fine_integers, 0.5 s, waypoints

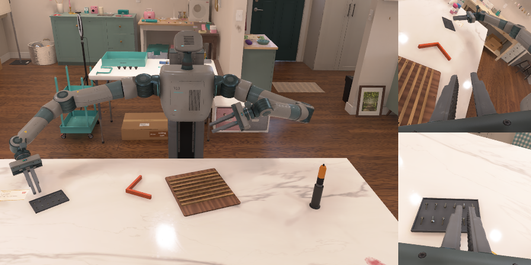R 654 -677 815, 71 49 -51, 53 -84 -7, 10. L 448 119 1028, -1 -91 -42, -70 -29 65, 24. Base. Camera 1974 -41 1775, -89 5 -45, 5 100 3
65361,-67720,81503,-23920,-6380,-13209,1026,44845,11926,102824,18829,-7781,4836,2445,0,0,0

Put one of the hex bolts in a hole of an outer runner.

65226,-67864,79292,-23394,-7254,-14126,1026,44830,11947,102824,18805,-7776,4845,2445,-3,-11,-3
